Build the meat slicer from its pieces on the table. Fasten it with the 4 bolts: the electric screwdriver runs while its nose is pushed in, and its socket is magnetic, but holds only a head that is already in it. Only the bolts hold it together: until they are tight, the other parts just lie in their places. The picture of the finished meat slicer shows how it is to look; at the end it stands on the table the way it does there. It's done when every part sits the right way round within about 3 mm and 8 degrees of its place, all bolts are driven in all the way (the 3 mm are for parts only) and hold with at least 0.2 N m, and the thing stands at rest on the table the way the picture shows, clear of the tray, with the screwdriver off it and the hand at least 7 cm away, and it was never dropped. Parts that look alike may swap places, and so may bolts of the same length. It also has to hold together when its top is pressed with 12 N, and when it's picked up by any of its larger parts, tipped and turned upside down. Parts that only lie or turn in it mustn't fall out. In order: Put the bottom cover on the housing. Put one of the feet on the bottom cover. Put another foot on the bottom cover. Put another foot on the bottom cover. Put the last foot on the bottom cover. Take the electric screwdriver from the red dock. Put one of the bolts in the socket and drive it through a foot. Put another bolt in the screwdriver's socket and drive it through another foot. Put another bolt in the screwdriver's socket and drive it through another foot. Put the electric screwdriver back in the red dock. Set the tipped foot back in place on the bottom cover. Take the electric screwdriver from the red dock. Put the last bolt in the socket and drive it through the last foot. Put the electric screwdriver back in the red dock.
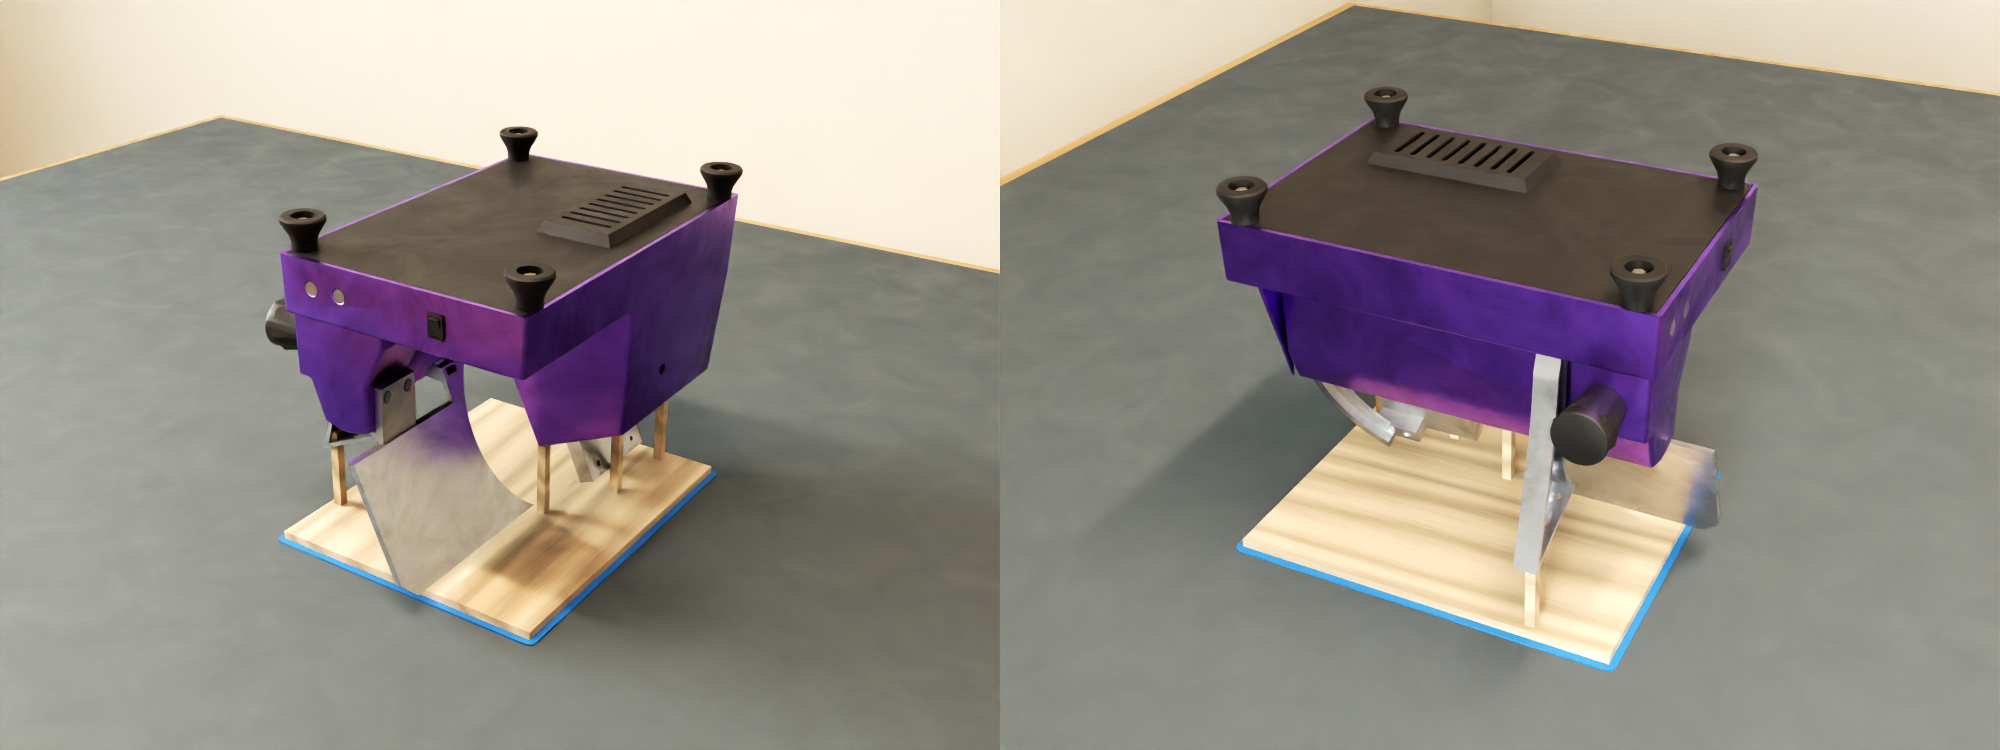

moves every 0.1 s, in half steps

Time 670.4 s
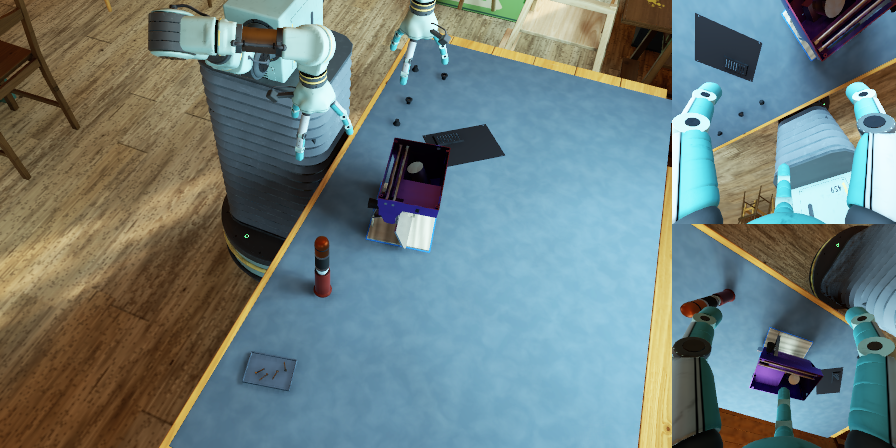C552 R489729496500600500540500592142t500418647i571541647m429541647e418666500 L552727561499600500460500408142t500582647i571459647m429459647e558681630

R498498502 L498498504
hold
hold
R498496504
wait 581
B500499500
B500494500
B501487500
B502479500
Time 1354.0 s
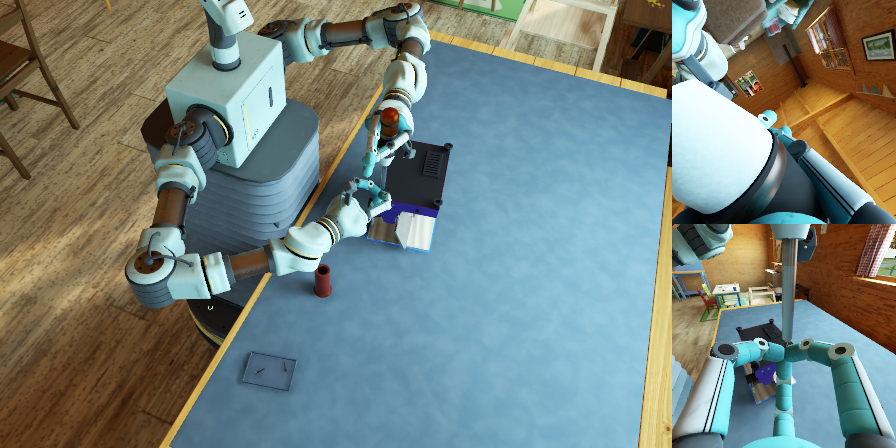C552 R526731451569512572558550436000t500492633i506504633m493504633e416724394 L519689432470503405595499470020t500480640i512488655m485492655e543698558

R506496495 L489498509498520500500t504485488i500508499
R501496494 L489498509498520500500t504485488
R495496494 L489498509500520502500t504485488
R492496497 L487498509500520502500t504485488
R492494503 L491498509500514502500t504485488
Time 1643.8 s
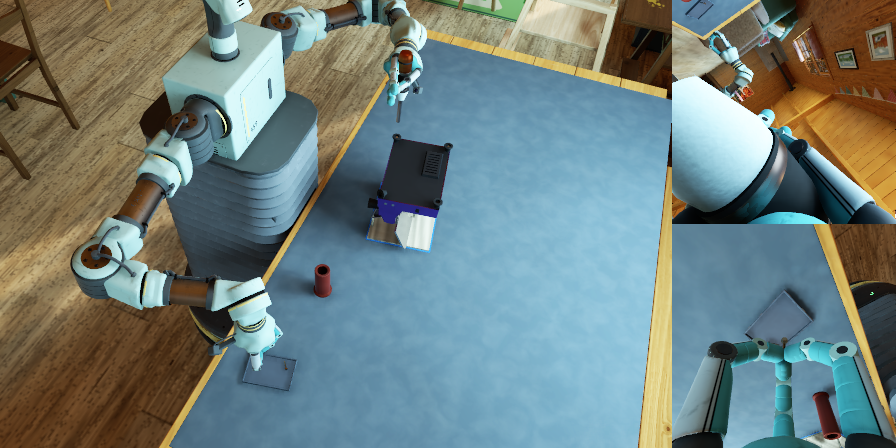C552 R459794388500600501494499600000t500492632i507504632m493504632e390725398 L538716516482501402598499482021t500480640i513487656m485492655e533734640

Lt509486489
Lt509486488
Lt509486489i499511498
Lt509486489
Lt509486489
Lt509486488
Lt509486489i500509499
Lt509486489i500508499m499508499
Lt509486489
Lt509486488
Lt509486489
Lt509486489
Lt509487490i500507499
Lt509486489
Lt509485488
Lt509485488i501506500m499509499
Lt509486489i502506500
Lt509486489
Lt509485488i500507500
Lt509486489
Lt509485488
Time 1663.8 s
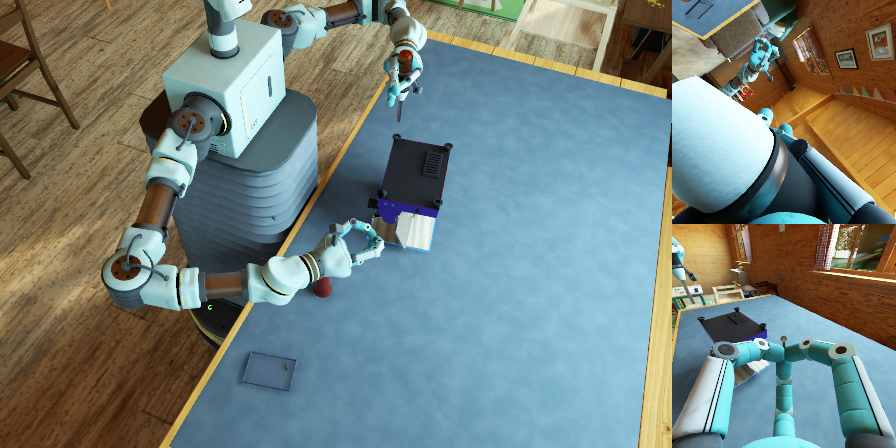C552 R523742429584512553541549423000t500493633i507504633m493504632e403729395 L538716516482501402598499482019t500480640i516486656m489495652e533733640

Lt509486488i495511498m494504501
Lt509486489i496511498m495504501
Lt509486489i498510498m495504501
Lt509486489m495505501
Lt509486488i500509499m496505501
Lt509486489i501508499m497505501
Lt509486489
Lt509486489m499506500
Lt509486489
Lt509486489i501508499m498506500
Lt509485488
Lt509486489i502508500
Lt509485488m500508499
Lt509485488
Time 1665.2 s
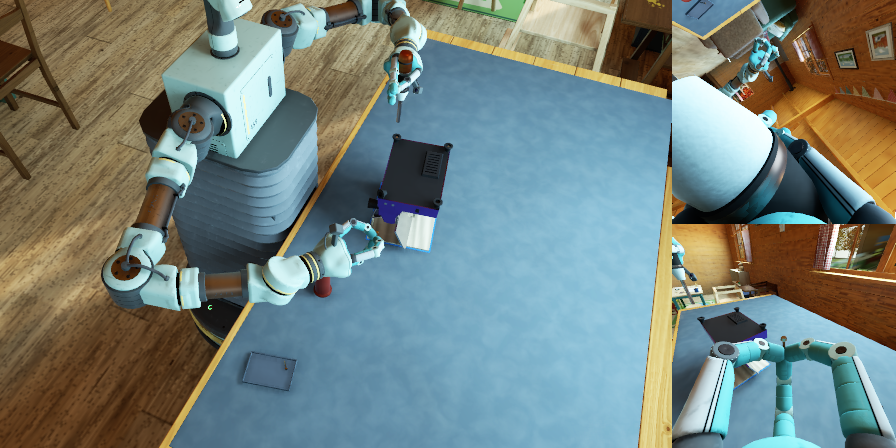C552 R523742429584512553541549423000t500493633i507504633m493504632e403729395 L538716516482501402598499482022t500480640i513488655m482490656e533733640

Lt509486489m501509499
Lt509486488i500508499
Lt509486489m501509499
Lt509486489m501509499
Lt509486489m502510498
Lt509485488
Lt509486489m504511498
Lt509485488m504512497
Lt509486489
Lt509485488m504511497
Lt509486489m502511497
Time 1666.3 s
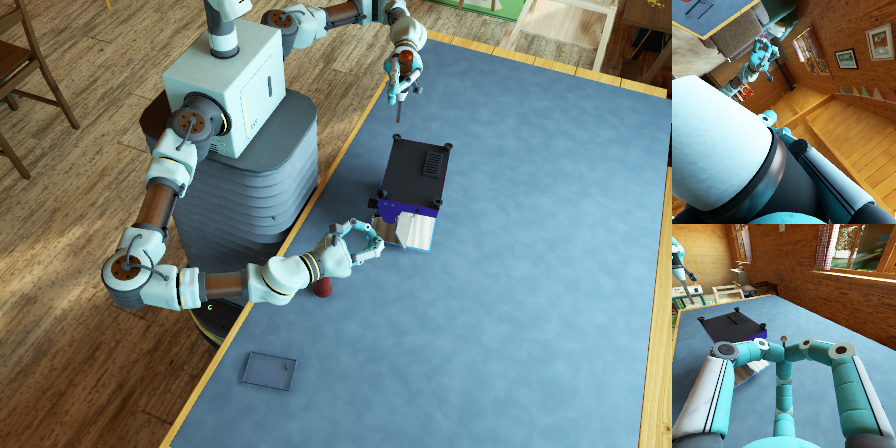C552 R523742429584512553541549423000t500493633i507504633m493504632e403729395 L538716516482501402598499482022t500480640i513488655m483491656e533733640

Lt509485488m504511496
Lt509486489m502510497
Lt509485488
Lt509486489m499509497
Lt509485488m501510496
Lt509486489m500509497
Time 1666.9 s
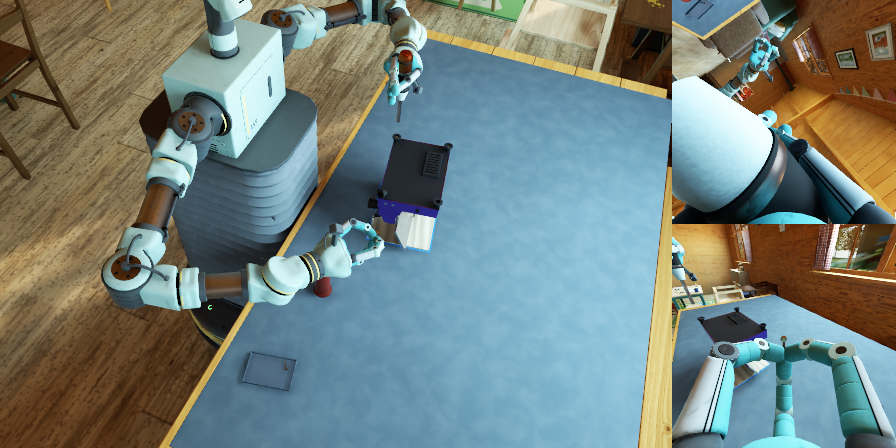C552 R523742429584512553541549423000t500493633i507504633m493504632e403729395 L538716516482501402598499482016t500480640i513488655m491496651e533733640

Lt509485488m497507499
Lt509486489m495505501
Lt509486488m494505501
Lt509486489m494505501
Lt509486489m495505501
Lt509486489m495505501
Lt509486489
Lt509486489m497506500
Lt509486488i501507500
Lt509485488
Lt509486489m498507500
Lt509487490
Lt509486489i500508499m498507500
Lt509485488m497506500
Lt509485488i499509499
Lt509485488i497510499
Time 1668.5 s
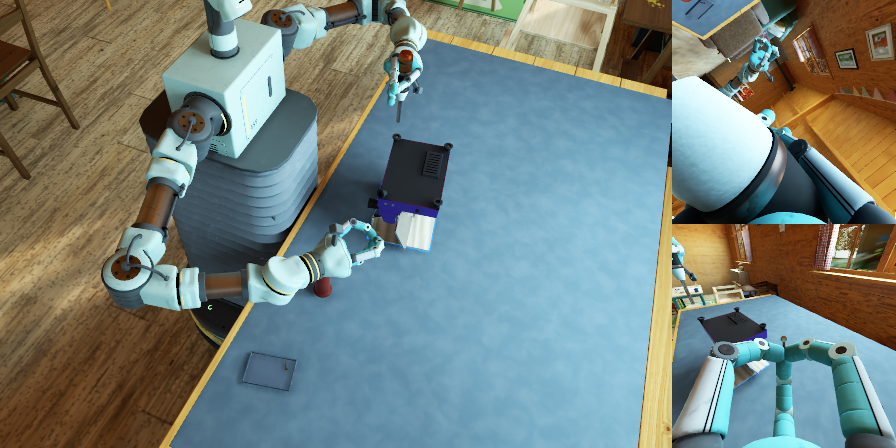C552 R523742429584512553541549423000t500493633i507504633m493504632e403729395 L538716516482501402598499482023t500480640i514487656m483491656e533733640

Lt509485488m500507499
Lt509486489i498509499m500508499
Lt509485488i499509499m501508499
R497496506 L498496498t509486489i498510499
R493496513500498500500 L495492488t509485488i496511498m501508499
R486494527500494500500 L489486471502502498500t509486489i495511498m502510498
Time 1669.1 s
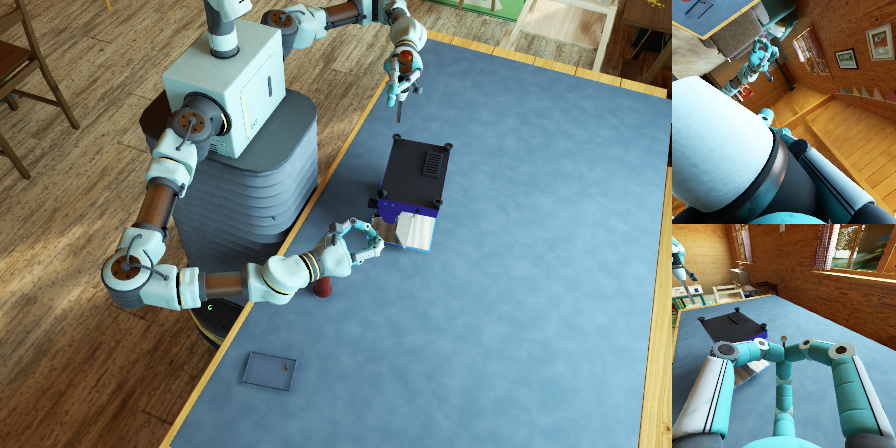C552 R523742429584512553541549423000t500493633i507504633m493504632e403729395 L538716515482501402598499482025t500480640i516485657m482490656e533733640

R476490548500488502500 L483476445502506498500t509485488i497510498m503510498
R466488571498482502500 L477468422504508500500t509486489
R460486594498478502500 L471462400504510500500t509485488i498510498
R459486606500476500500 L468458386504512500500t509486489i497510498m501509498
R463484608500476500500 L467454382504512498500t509485488
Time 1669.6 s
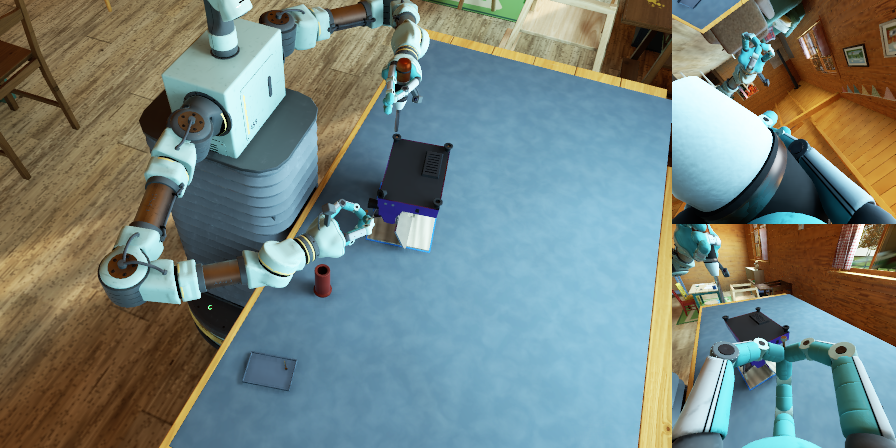C552 R517740444577513562549550429000t500493633i507504633m493504632e402728395 L534711499476502403597499476020t500480640i511488655m485491656e543727625

R475484601500478500500 L467454380504512498500t509486489m501509498
R488484587500482500500 L467454382504512498500t509486488i500508499
R498486570502486498500i493496494 L466456383504512500500t509486489m499509499
R504488548 L466456383502512500500t509486489m499509499
R507490530 L464458383502510500500t509486489i501508499m499508499
